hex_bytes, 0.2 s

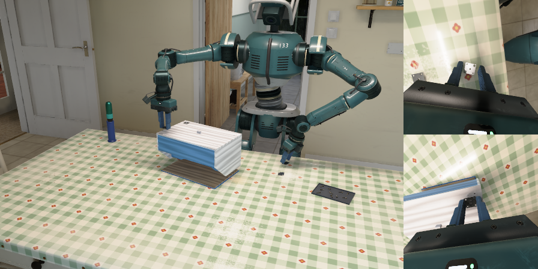R -160 540 1491, 2 100 -1, -82 3 58, 26. L 395 732 1559, -21 94 27, 70 -5 72, 36. Base. Camera 757, 0 36 93, 100 0 0

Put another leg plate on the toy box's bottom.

80B8148697F47FF802C7D800800800800800800ACE800800800
